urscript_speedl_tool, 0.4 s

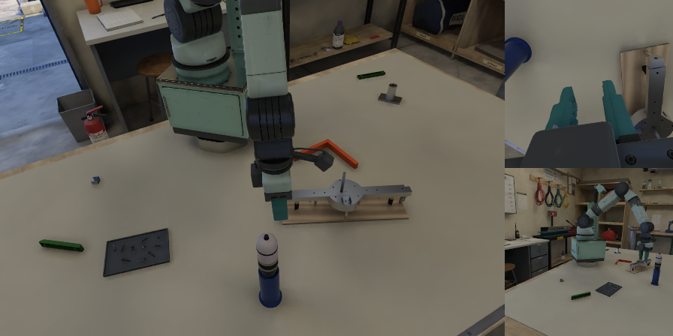R 20 531 452, 6 100 1, -1 -1 100, 31. Camera 670, -5 68 73, 100 7 0

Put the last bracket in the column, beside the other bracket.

speedl(in_tool([0.219, -0.034, 0.014, -0.01, 0.12, -0.03]), a=5)
rq_move(170)
